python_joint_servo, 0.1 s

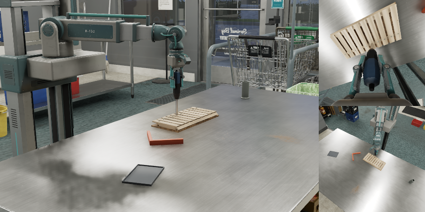R joints -24 88 54 54 0 -88 -133, 570 228 171, 0 1 -100, -39 -92 0, 30. Torso joints 690. Base. Camera 1687 -1411 578, -58 78 -25, 81 59 -1
arm.servo_j([-0.410, 1.533, 0.054, 0.054, 0.007, -1.535, -2.327])
arm.gripper.move(0.030)
torso.move(0.690)
base.move(0.000, 0.000, 0.000)

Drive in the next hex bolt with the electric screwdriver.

arm.servo_j([-0.359, 1.537, 0.044, 0.044, 0.088, -1.482, -2.383])
arm.gripper.move(0.020)
